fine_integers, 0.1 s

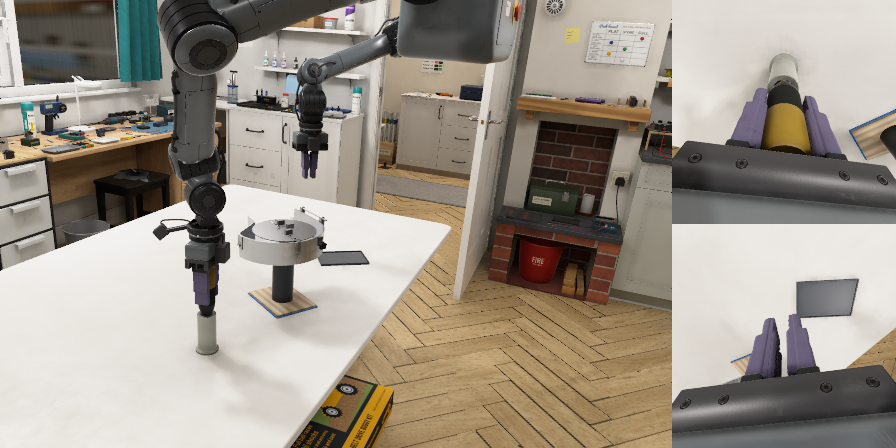R 451 -288 251, 0 0 -100, -72 -70 0, 13. L 385 300 130, 0 1 -100, 25 -97 -1, 36. Base. Camera -238 1133 652, 36 -87 -33, -91 -40 6
45053,-28788,25142,28907,-12255,29,1256,38474,30021,12989,-31110,-3944,34,3614,0,0,0

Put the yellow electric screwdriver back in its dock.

45051,-28758,25142,28908,-12257,22,1256,38380,30057,12789,-31152,-3944,46,2741,2,0,0
